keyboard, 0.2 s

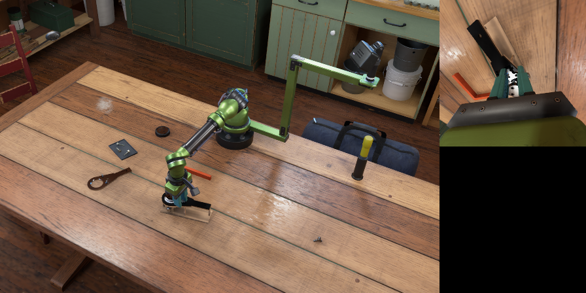R -101 1267 1178, 5 99 12, -57 12 -82, 23. Camera 1348, 2 65 76, 100 -3 0

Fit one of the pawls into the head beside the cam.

> a1 f2 s1 x23
